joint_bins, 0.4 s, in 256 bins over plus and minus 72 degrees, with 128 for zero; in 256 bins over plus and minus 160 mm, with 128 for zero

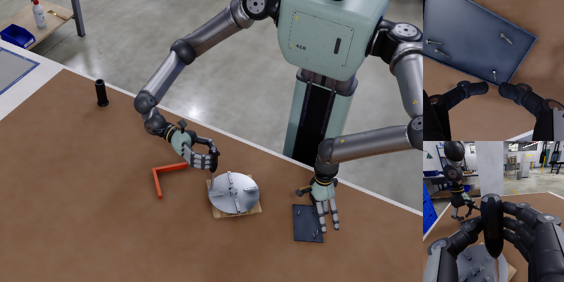R joints 21 45 -22 81 -69 45 103, 519 -175 225, 11 99 -3, 99 -11 3, 23, tips 0 -21 145, 23 19 146, 0 19 146, -23 18 147. L joints 89 31 -129 115 -55 -18 -145, 391 174 34, 2 3 -100, -70 -72 -3, 12, tips 0 16 129, 23 -103 129, 0 -14 130, -23 -102 129. Torso joints 784. Base. Camera 1499 333 1477, -61 -32 -73, -48 88 2

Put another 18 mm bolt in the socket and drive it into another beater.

128 128 128 128 128 128 128 15 128 128 128 128 128 128 128 128 128 128 128 128 126 127 128 126 129 127 127 25 128 128 128 128 128 128 128 128 128 128 128 128 128 128 128 128
